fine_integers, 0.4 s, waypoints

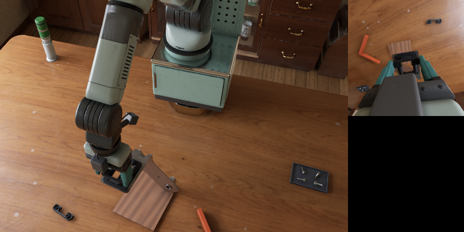R 513 -93 225, -1 0 -100, -18 -98 0, 69. Camera 923 170 1002, -62 -16 -77, -26 96 1
51343,-9273,22505,-31278,2771,106,6908

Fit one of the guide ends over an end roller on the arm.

51477,-9223,22240,-31275,2861,183,5912
